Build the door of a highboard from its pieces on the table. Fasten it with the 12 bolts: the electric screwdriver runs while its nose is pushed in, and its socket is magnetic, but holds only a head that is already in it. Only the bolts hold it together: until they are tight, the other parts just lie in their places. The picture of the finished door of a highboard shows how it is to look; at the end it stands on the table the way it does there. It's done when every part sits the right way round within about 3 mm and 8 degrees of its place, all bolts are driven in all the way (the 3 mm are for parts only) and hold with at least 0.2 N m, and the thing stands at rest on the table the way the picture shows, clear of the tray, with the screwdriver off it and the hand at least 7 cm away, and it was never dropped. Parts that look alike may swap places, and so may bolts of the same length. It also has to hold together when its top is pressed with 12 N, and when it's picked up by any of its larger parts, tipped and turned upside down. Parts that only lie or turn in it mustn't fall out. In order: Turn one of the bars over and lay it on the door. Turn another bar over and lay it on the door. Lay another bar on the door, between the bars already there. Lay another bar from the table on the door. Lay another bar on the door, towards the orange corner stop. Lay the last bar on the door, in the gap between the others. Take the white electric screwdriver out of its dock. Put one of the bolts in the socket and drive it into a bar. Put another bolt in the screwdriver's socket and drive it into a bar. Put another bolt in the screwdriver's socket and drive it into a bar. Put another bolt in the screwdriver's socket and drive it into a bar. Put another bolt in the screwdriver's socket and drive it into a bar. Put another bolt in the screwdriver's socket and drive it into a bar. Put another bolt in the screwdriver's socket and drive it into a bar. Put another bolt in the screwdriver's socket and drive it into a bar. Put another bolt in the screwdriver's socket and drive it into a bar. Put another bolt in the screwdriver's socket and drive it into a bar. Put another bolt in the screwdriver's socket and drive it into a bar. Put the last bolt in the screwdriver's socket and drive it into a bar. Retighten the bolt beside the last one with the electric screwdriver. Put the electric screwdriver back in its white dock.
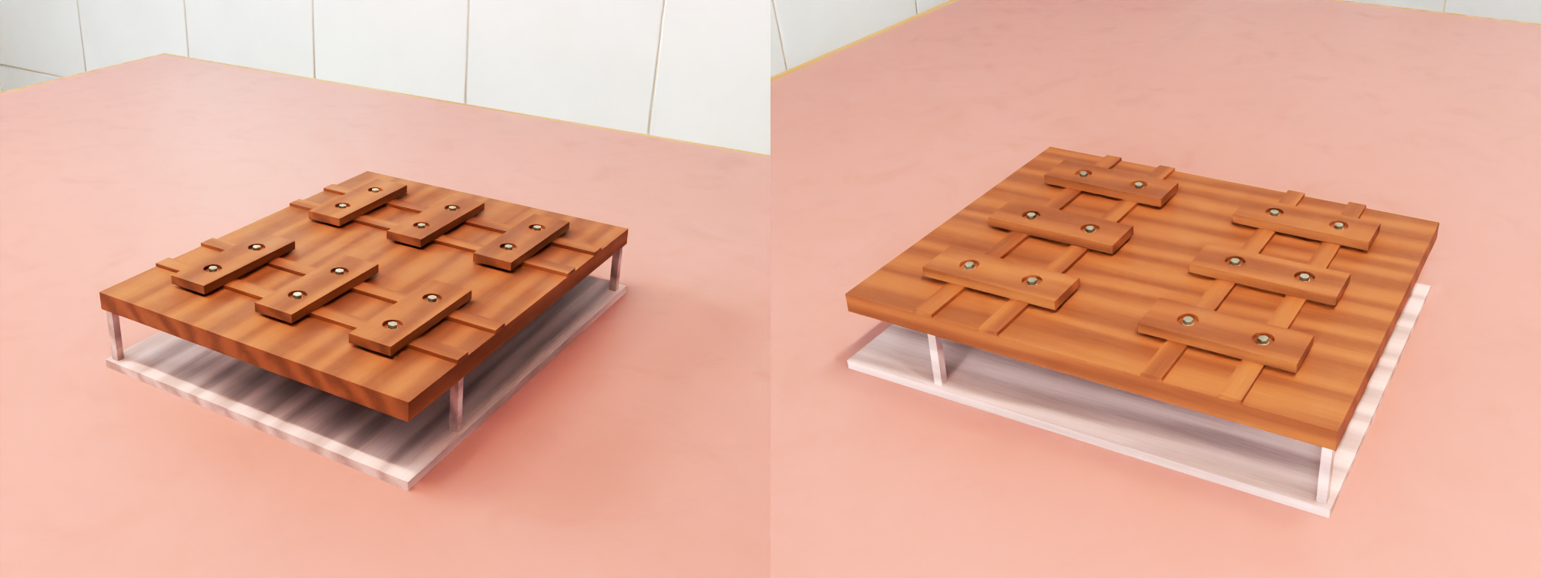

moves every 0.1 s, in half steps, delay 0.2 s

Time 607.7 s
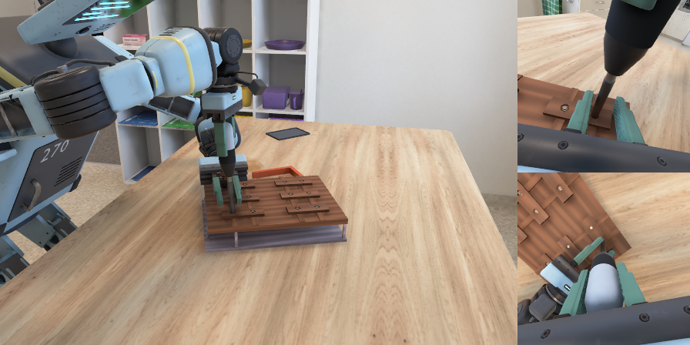C522 R481579473503600497472497404036e429539419 L482607470519536409402500480030e460593596

hold
hold
hold
hold
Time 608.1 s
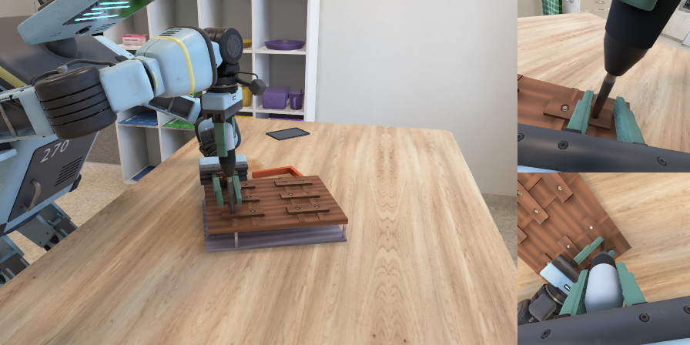C522 R481579473503600497472497404036e429539419 L482607470519536409402500480030e460593596

hold
hold
hold
hold
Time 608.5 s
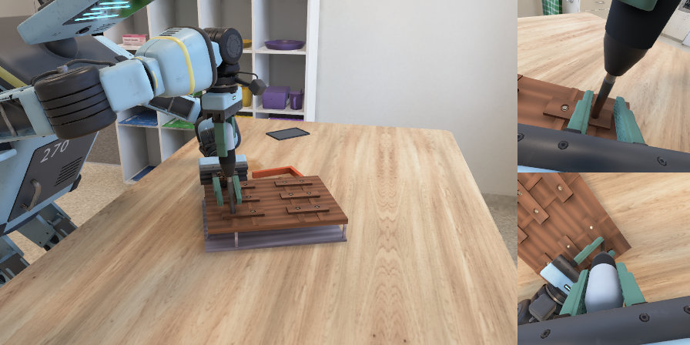C522 R481579473503600497472498404036e429539419 L482607470519536409402500480030e460593596

hold
hold
hold
hold
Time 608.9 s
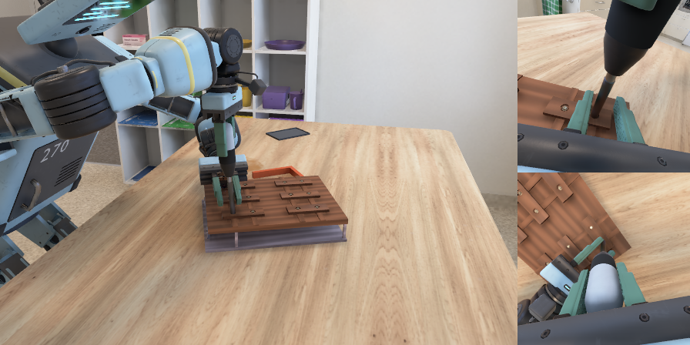C522 R481579473503600496472497404036e429539419 L482607470519536409402500480030e460593596

hold
hold
R502506502504500502500
hold
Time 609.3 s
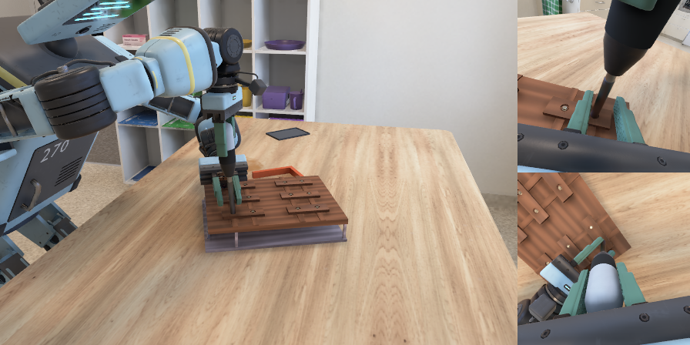C522 R481579473503600497472497404036e429539419 L482607470519536409402500480030e460593596

R502504502504500502500
R502504502504500500500e498498496
hold
R502502502504500500500
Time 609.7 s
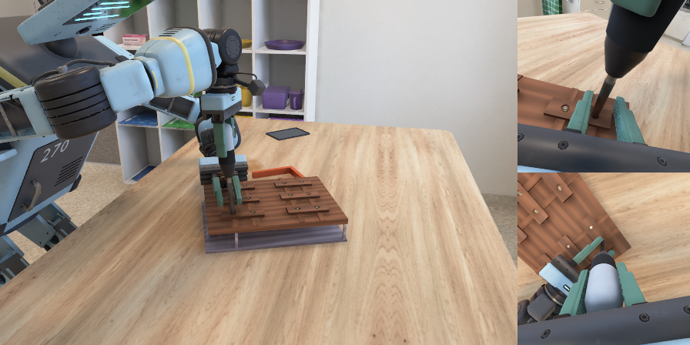C522 R480580473503600495472497404036e429538419 L482607470519536409402500480030e460593596

R502504502502500498500
hold
hold
hold
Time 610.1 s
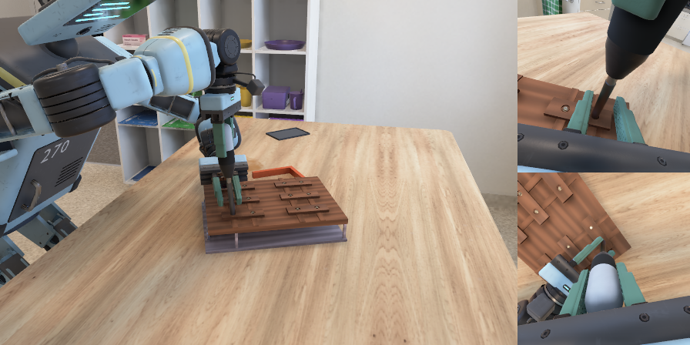C522 R480580474504600495472496404036e428538419 L482607470519536409402500480030e460593596

R502504500
hold
R502504500502500500500
hold
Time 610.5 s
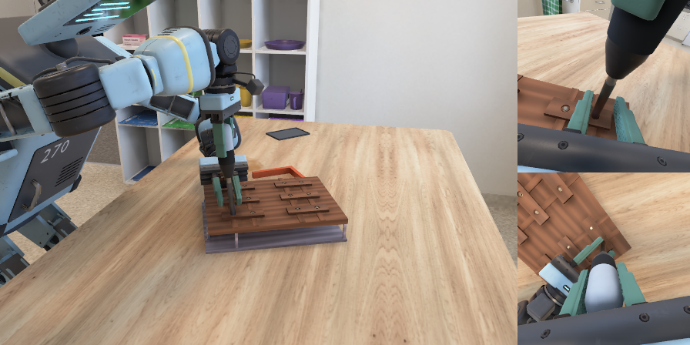C522 R480580474505600495472496404036e428538419 L482607470519536409402500480030e460593596

hold
hold
hold
hold
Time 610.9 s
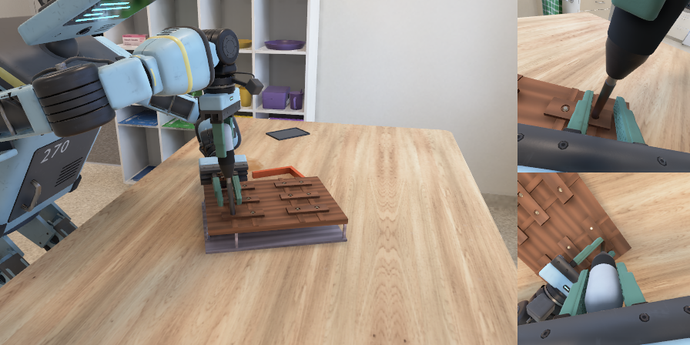C522 R480580474506600494472496404036e428538418 L482607470519536409402500480030e460593596

hold
hold
hold
hold
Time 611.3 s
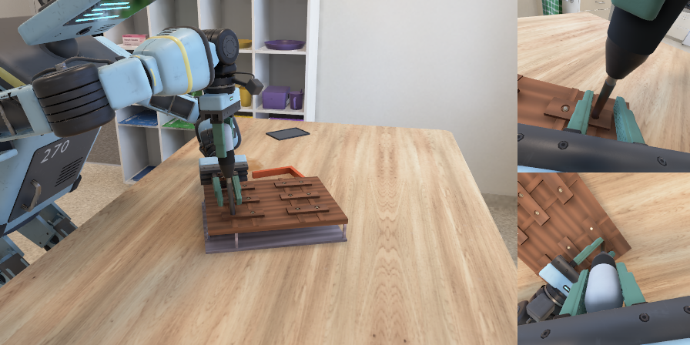C522 R480580474506600495472496404036e428538418 L482607470519536409402500480030e460593596

hold
hold
hold
hold
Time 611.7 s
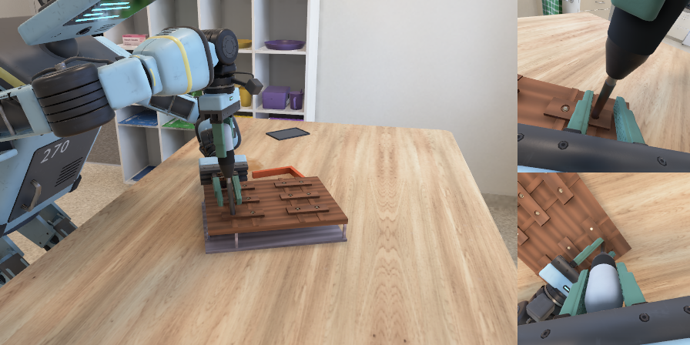C522 R480580474506600494472496404036e428538418 L482607470519536409402500480030e460593596

hold
hold
hold
hold
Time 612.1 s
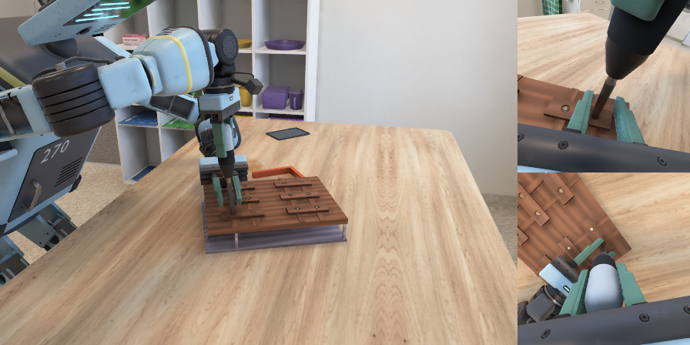C522 R480580474506600494472496404036e428538418 L482607470519536409402500480030e460593596

hold
hold
hold
hold
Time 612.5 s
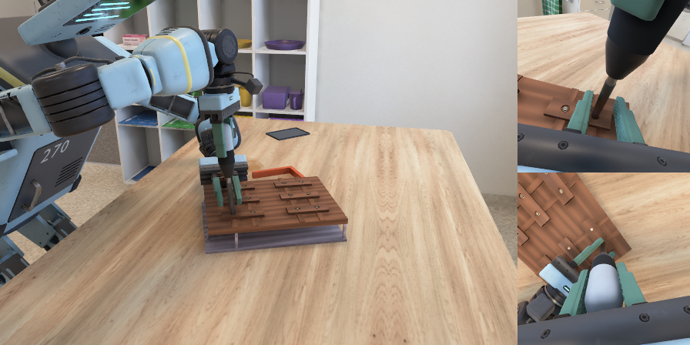C522 R480580474507600494472496404036e428538418 L482607470519536409402500480030e460593596

hold
hold
hold
R500506500
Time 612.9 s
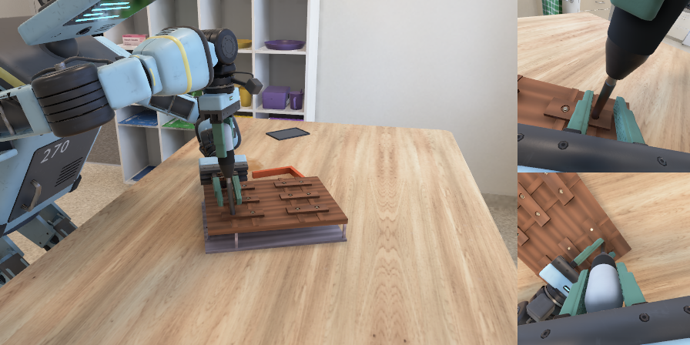C522 R480580474507600494472496404036e428538418 L482607470519536409402500480030e460593596

hold
hold
hold
hold
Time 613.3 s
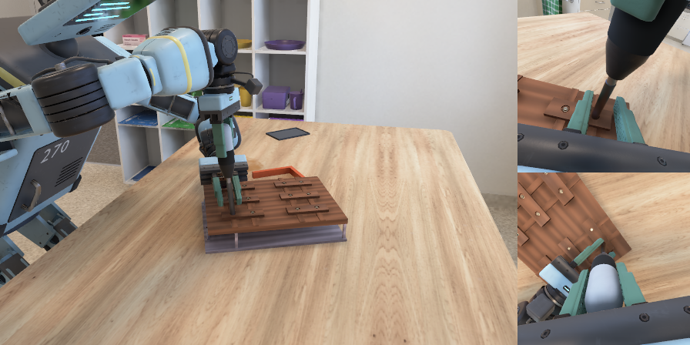C522 R480580474507600494472496404036e428538418 L482607470519536409402500480030e460593596

R502502500
hold
hold
R500504500
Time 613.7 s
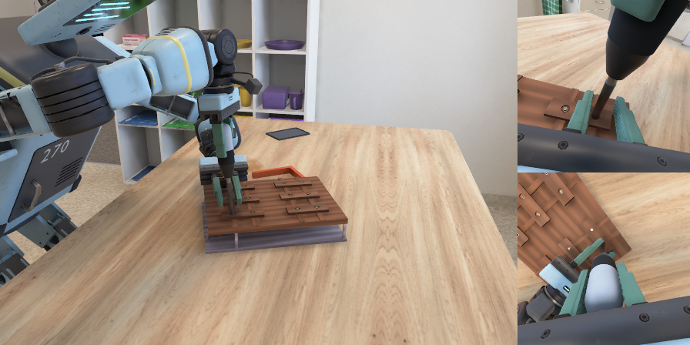C522 R480580474507600494472496404036e428538418 L482607470519536409402500480030e460593596

hold
hold
hold
hold
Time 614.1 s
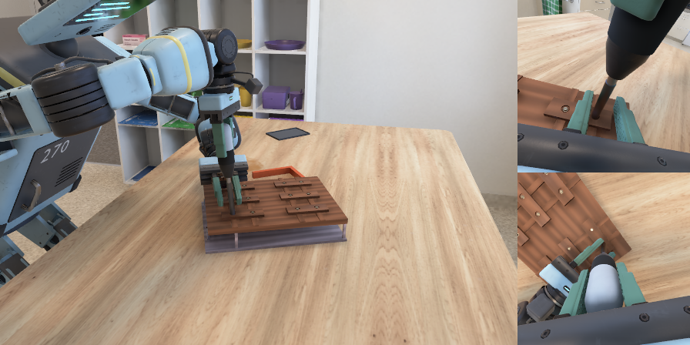C522 R480580474507600494472496404036e428538418 L482607470519536409402500480030e460593596

hold
hold
hold
L498500504
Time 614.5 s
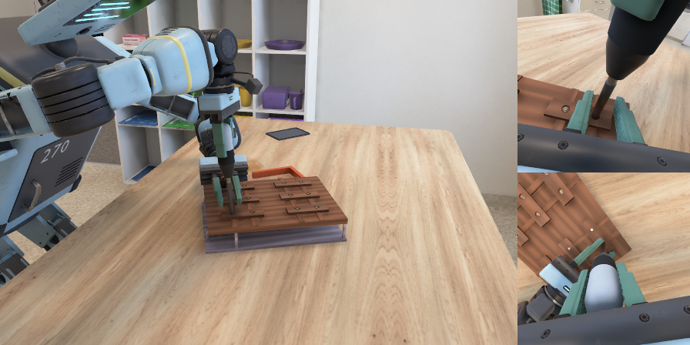C522 R480580474507600494472497404036e428538418 L482607470519536409402500480030e460593596

L497498512
L496498521
L496498524
L497498526504502500500e501480526
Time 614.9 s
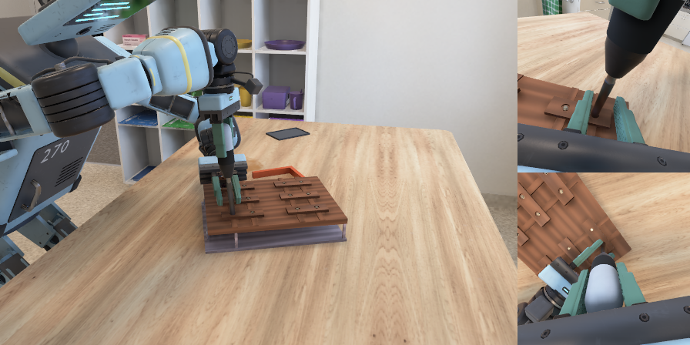C522 R480580474507600494472496404036e428538418 L482606472519536409402500479030e460593599

L499500526508506499500
L500504522516514500470
L504510518524522502500
L508510515528526501500e521442492
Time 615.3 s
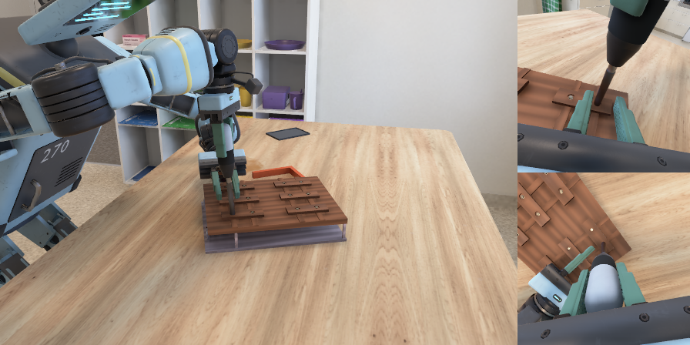C522 R480580474507600494472496404036e428538418 L481607477516540410401501483030e461585604

L506512516526526501500
R502504500 L499512512521526504500
L499512506512518503500
L500514498506508501500
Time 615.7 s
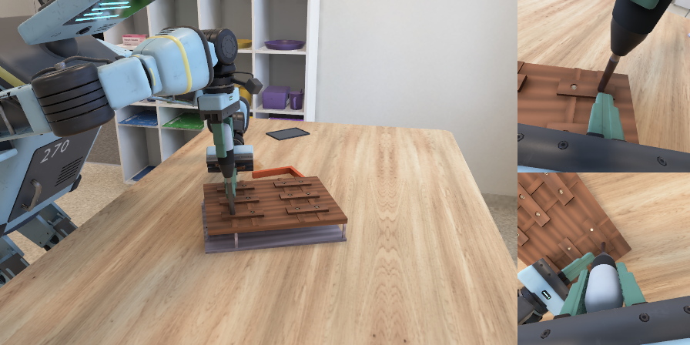C522 R480580474507600494472496404036e428538418 L482609481499557418400502502000e465576601

L502516496
L502514496
L502508498
hold
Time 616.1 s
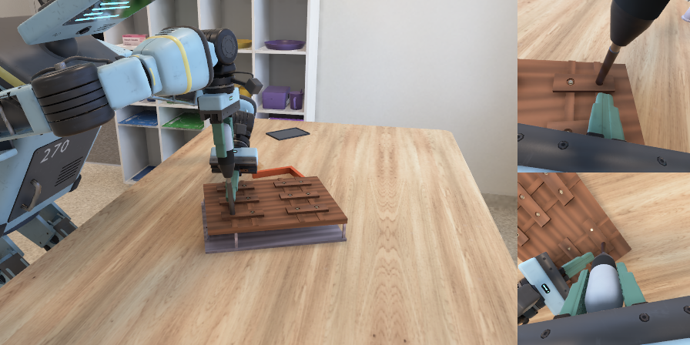C522 R480580474506600494472496404036e428538418 L482612481494560420400500508000e465577599

L500506500
L500510500
L502510500
L502510500
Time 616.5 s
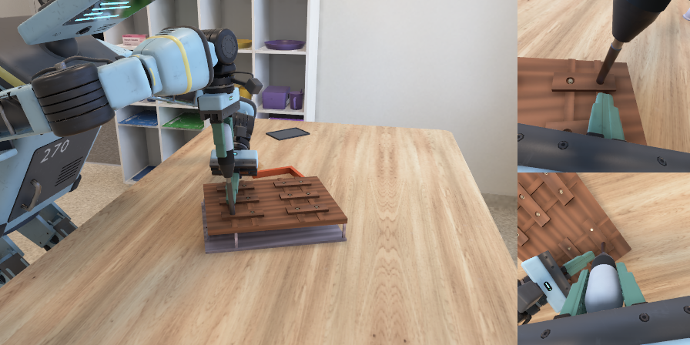C522 R480580474507600494472496404036e428538418 L481613481494560420400500508000e465578599

L502512500
L500512500
L500518500
L500524500
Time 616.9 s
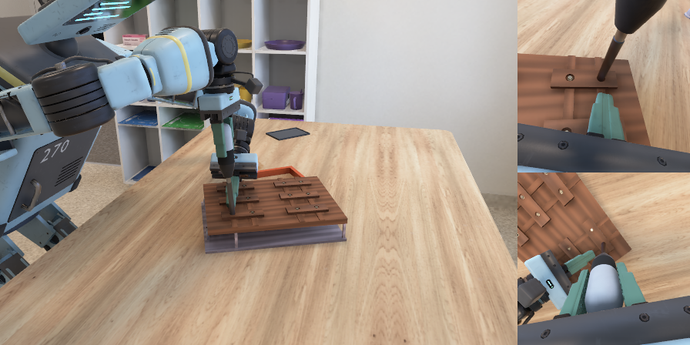C522 R480580474507600494472496404036e428538418 L482614480494560420400501508000e465579599

L500528502
L500532502
L500534502
hold
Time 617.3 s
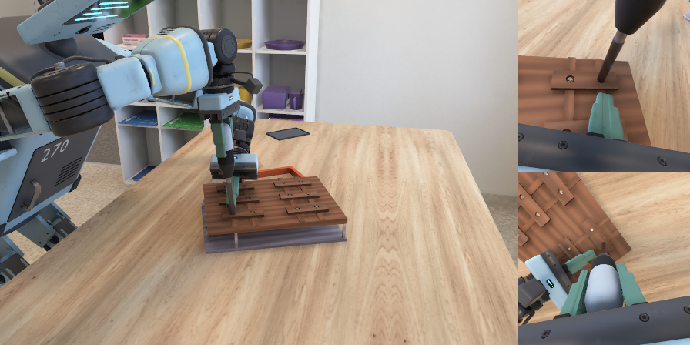C522 R480580474507600494472496404036e428538418 L482614480495558419400501508000e465580599

hold
hold
hold
hold
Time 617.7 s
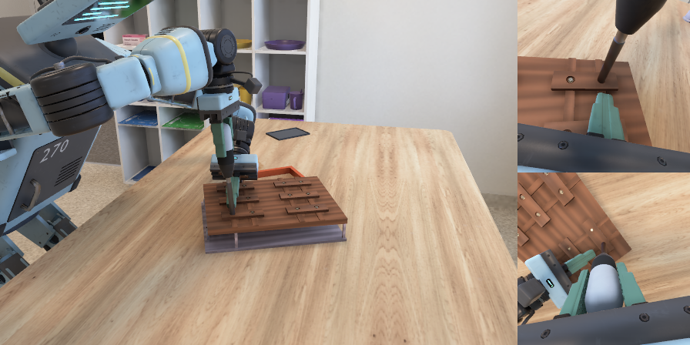C522 R480580474507600494472496404036e428538418 L482614480495557418400502508000e465580599

hold
hold
hold
hold
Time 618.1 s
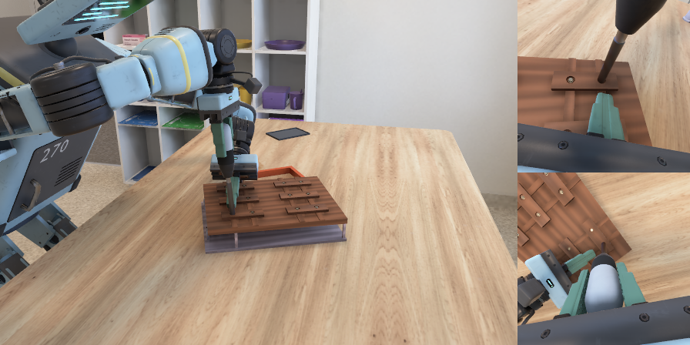C522 R480580474507600494472497404036e428538418 L482614480495557418400502508000e465580599

hold
hold
hold
hold
